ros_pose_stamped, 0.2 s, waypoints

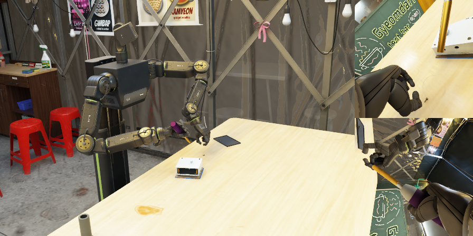R 520 -95 190, 94 14 -30, 9 76 64, 0, tips 11 40 100, 17 40 104, 3 37 101, -10 38 102, -23 40 91. L 497 80 66, 0 0 -100, -98 19 0, 5, tips 14 -27 90, 15 -52 91, 5 -37 61, -9 -34 55, -18 -33 49. Base. Camera 1445 -1531 837, -54 78 -31, 83 55 -5
right_pose: {position: {x: 0.5196, y: -0.0948, z: 0.1903}, orientation: {x: 0.232, y: 0.772, z: 0.254, w: 0.535}}
right_gripper: {position: 0.0000}
right_thumb: {thumb_x: 0.0114, thumb_y: 0.0398, thumb_z: 0.1005}
right_index: {index_x: 0.0175, index_y: 0.0402, index_z: 0.1041}
right_middle: {middle_x: 0.0030, middle_y: 0.0368, middle_z: 0.1015}
right_ring: {ring_x: -0.0105, ring_y: 0.0379, ring_z: 0.1021}
right_little: {little_x: -0.0229, little_y: 0.0397, little_z: 0.0910}
left_pose: {position: {x: 0.4967, y: 0.0802, z: 0.0656}, orientation: {x: -0.636, y: 0.772, z: -0.001, w: 0.002}}
left_gripper: {position: 0.0050}
left_thumb: {thumb_x: 0.0144, thumb_y: -0.0269, thumb_z: 0.0898}
left_index: {index_x: 0.0151, index_y: -0.0522, index_z: 0.0914}
left_middle: {middle_x: 0.0054, middle_y: -0.0368, middle_z: 0.0614}
left_ring: {ring_x: -0.0087, ring_y: -0.0336, ring_z: 0.0550}
left_little: {little_x: -0.0178, little_y: -0.0327, little_z: 0.0494}
base: {forward: 0.0000, left: 0.0000, turn_left: 0.000}

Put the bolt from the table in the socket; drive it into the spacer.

right_pose: {position: {x: 0.5203, y: -0.0901, z: 0.1872}, orientation: {x: 0.272, y: 0.771, z: 0.248, w: 0.519}}
right_gripper: {position: 0.0005}
right_thumb: {thumb_x: 0.0177, thumb_y: 0.0679, thumb_z: 0.0828}
right_index: {index_x: 0.0156, index_y: 0.0182, index_z: 0.0913}
right_middle: {middle_x: 0.0040, middle_y: 0.0332, middle_z: 0.0994}
right_ring: {ring_x: -0.0105, ring_y: 0.0378, ring_z: 0.1021}
right_little: {little_x: -0.0222, little_y: 0.0390, little_z: 0.0911}
left_pose: {position: {x: 0.4966, y: 0.0926, z: 0.0369}, orientation: {x: -0.652, y: 0.758, z: -0.001, w: 0.002}}
left_gripper: {position: 0.0051}
left_thumb: {thumb_x: 0.0142, thumb_y: -0.0265, thumb_z: 0.0903}
left_index: {index_x: 0.0150, index_y: -0.0526, index_z: 0.0916}
left_middle: {middle_x: 0.0053, middle_y: -0.0368, middle_z: 0.0620}
left_ring: {ring_x: -0.0087, ring_y: -0.0337, ring_z: 0.0558}
left_little: {little_x: -0.0176, little_y: -0.0327, little_z: 0.0493}
